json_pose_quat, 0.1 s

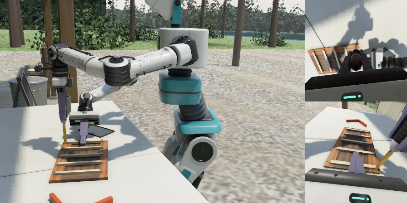R 454 269 783, -12 88 -46, 99 13 0, 0. L 532 245 891, -2 0 -100, 14 -99 -1, 30. Base. Camera 201 1351 1257, -3 -97 -26, -100 2 2
{"right": {"position": [0.454, 0.269, 0.783], "rotation": [0.389, -0.563, -0.644, -0.341], "gripper": 0.000}, "left": {"position": [0.532, 0.245, 0.891], "rotation": [0.002, -0.998, -0.069, 0.009], "gripper": 0.030}, "base": [0.000, 0.000, 0.000]}

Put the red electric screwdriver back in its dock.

{"right": {"position": [0.454, 0.264, 0.766], "rotation": [0.379, -0.571, -0.650, -0.328]}, "left": {"position": [0.533, 0.245, 0.888], "rotation": [0.000, -0.998, -0.069, 0.009], "gripper": 0.000}}
